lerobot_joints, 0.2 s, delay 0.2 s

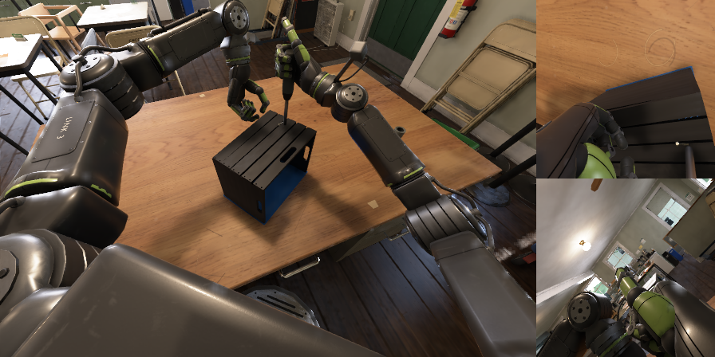R joints 63 2 -54 68 124 -21 17, 562 209 397, -31 95 11, 94 28 17, 0, tips 64 95 80, 22 35 64, 5 32 57, -11 29 54, -28 42 69. L joints 93 38 -85 65 110 -105 126, 529 205 252, -15 -78 -61, 28 -62 73, 2, tips 18 -35 107, 18 -60 108, 6 -44 74, -10 -40 66, -21 -39 60. Torso joints 402. Base. Camera 94 28 602, 55 20 -81, 35 -94 0
{"right_j1.pos": 63.2, "right_j2.pos": 1.7, "right_j3.pos": -53.8, "right_j4.pos": 67.7, "right_j5.pos": 123.7, "right_j6.pos": -20.5, "right_j7.pos": 16.7, "right_grip.pos": 0, "right_thumb_x.pos": 64.1, "right_thumb_y.pos": 95.2, "right_thumb_z.pos": 79.9, "right_index_x.pos": 21.7, "right_index_y.pos": 35.1, "right_index_z.pos": 63.7, "right_middle_x.pos": 5.4, "right_middle_y.pos": 32.1, "right_middle_z.pos": 57.3, "right_ring_x.pos": -11.5, "right_ring_y.pos": 29.2, "right_ring_z.pos": 54.1, "right_little_x.pos": -28.3, "right_little_y.pos": 42.2, "right_little_z.pos": 69.5, "left_j1.pos": 93.0, "left_j2.pos": 38.5, "left_j3.pos": -84.6, "left_j4.pos": 64.9, "left_j5.pos": 110.2, "left_j6.pos": -105.4, "left_j7.pos": 126.5, "left_grip.pos": 2, "left_thumb_x.pos": 17.6, "left_thumb_y.pos": -34.6, "left_thumb_z.pos": 106.6, "left_index_x.pos": 18.4, "left_index_y.pos": -59.9, "left_index_z.pos": 108.1, "left_middle_x.pos": 6.2, "left_middle_y.pos": -43.6, "left_middle_z.pos": 73.8, "left_ring_x.pos": -9.9, "left_ring_y.pos": -40.2, "left_ring_z.pos": 66.1, "left_little_x.pos": -21.4, "left_little_y.pos": -38.9, "left_little_z.pos": 59.6, "t1.pos": 402.0, "forward.pos": 0.0, "left.pos": 0.0, "turn_left.pos": 0.0}

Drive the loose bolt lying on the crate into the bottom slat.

{"right_j1.pos": 63.7, "right_j2.pos": 1.5, "right_j3.pos": -53.9, "right_j4.pos": 67.3, "right_j5.pos": 123.6, "right_j6.pos": -20.6, "right_j7.pos": 16.9, "right_grip.pos": 0, "right_thumb_x.pos": 63.9, "right_thumb_y.pos": 95.2, "right_thumb_z.pos": 80.0, "right_index_x.pos": 21.7, "right_index_y.pos": 35.7, "right_index_z.pos": 61.7, "right_middle_x.pos": 5.4, "right_middle_y.pos": 35.3, "right_middle_z.pos": 56.1, "right_ring_x.pos": -11.5, "right_ring_y.pos": 31.8, "right_ring_z.pos": 51.0, "right_little_x.pos": -28.3, "right_little_y.pos": 42.2, "right_little_z.pos": 68.5, "left_j1.pos": 93.0, "left_j2.pos": 38.5, "left_j3.pos": -84.6, "left_j4.pos": 65.0, "left_j5.pos": 110.2, "left_j6.pos": -105.4, "left_j7.pos": 126.5, "left_grip.pos": 2, "left_thumb_x.pos": 17.6, "left_thumb_y.pos": -34.9, "left_thumb_z.pos": 106.6, "left_index_x.pos": 18.5, "left_index_y.pos": -59.5, "left_index_z.pos": 108.3, "left_middle_x.pos": 6.3, "left_middle_y.pos": -43.7, "left_middle_z.pos": 73.9, "left_ring_x.pos": -9.9, "left_ring_y.pos": -40.2, "left_ring_z.pos": 66.2, "left_little_x.pos": -21.4, "left_little_y.pos": -38.9, "left_little_z.pos": 59.7, "t1.pos": 402.0, "forward.pos": 0.1, "left.pos": -0.1, "turn_left.pos": 0.0}
